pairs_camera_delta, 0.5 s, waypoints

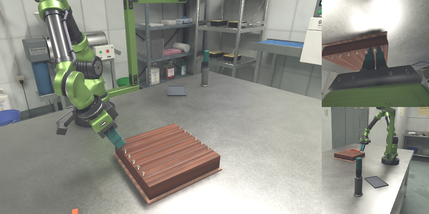R -122 98 655, 40 70 60, -52 -36 77, 11. Camera 432, -2 -91 -41

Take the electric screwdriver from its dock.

position x=+130 y=-118 z=+67 rotation rx=+1.2 ry=-9.8 rz=-6.9 grip=+38
